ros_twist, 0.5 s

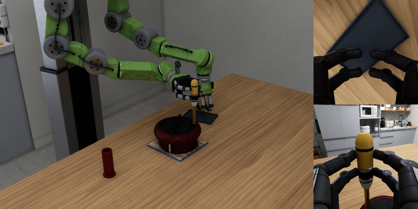R 588 -49 241, 85 -53 0, -53 -85 0, 22, tips 18 -20 145, 18 18 144, -18 18 145, -18 -20 145. L 507 197 36, 0 0 -100, -74 67 0, 10, tips 18 13 130, 18 -13 130, -18 -13 130, -18 13 131. Base. Camera 1258 -1321 883, -50 75 -43, 84 54 -4

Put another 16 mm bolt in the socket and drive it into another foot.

right_twist: {linear: {x: -0.001, y: 0.002, z: -0.001}, angular: {x: 0.00, y: 0.00, z: 0.00}}
right_gripper: {position: 0.007}
right_thumb: {thumb_x: -0.001, thumb_y: -0.003, thumb_z: 0.002}
right_index: {index_x: 0.000, index_y: -0.006, index_z: -0.008}
right_middle: {middle_x: 0.000, middle_y: -0.007, middle_z: -0.010}
right_ring: {ring_x: 0.000, ring_y: -0.004, ring_z: 0.007}
left_twist: {linear: {x: 0.000, y: 0.000, z: 0.000}, angular: {x: 0.00, y: 0.00, z: 0.00}}
left_gripper: {position: 0.010}
left_thumb: {thumb_x: 0.000, thumb_y: 0.000, thumb_z: 0.000}
left_index: {index_x: 0.000, index_y: 0.000, index_z: 0.000}
left_middle: {middle_x: 0.000, middle_y: 0.000, middle_z: 0.000}
left_ring: {ring_x: 0.000, ring_y: 0.000, ring_z: 0.000}
cmd_vel: {linear: {x: 0.000, y: 0.000}, angular: {z: 0.000}}
